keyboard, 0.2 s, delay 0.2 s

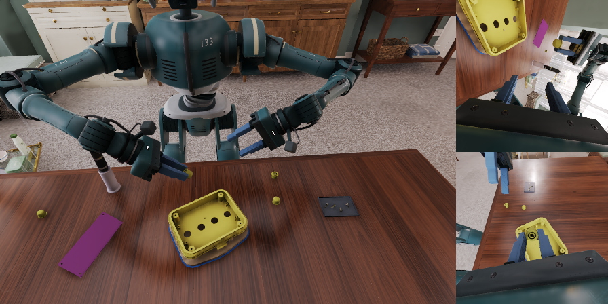R -120 462 420, 78 62 7, 20 -15 -97, 25. L 26 455 516, -85 53 -7, -53 -85 -1, 58. Base. Camera 1462, 0 68 73, 100 0 0

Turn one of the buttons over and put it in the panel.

R> a1 f28 s12 k3 q3 j11 x6 L> d31 f33 w19 i1 q1 l12
